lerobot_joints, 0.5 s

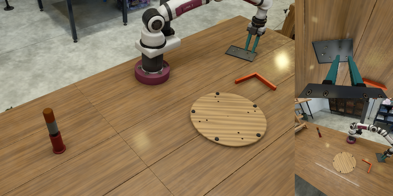R joints -72 67 48 -26 82 128, 179 504 45, 1 -9 -100, 98 18 -1, 26. Camera 895 -709 867, -59 45 -67, 60 80 1
{"j1.pos": -71.5, "j2.pos": 67.2, "j3.pos": 48.1, "j4.pos": -25.6, "j5.pos": 82.2, "j6.pos": 128.1, "grip.pos": 33}

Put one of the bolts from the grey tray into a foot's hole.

{"j1.pos": -71.1, "j2.pos": 71.3, "j3.pos": 42.3, "j4.pos": -27.5, "j5.pos": 84.9, "j6.pos": 124.9, "grip.pos": 33}
